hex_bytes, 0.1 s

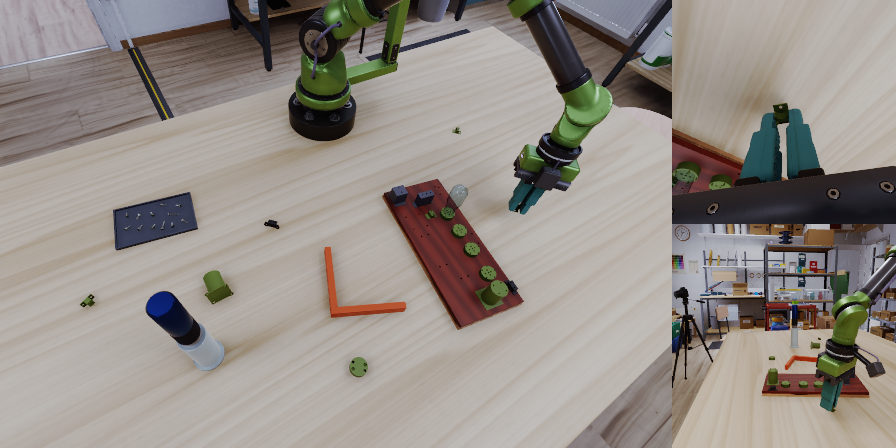R 420 544 437, -6 99 -16, 94 0 -33, 12. Camera 588, 6 83 56, 100 -7 0

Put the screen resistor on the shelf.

74177F7CB81A8018B4FFF
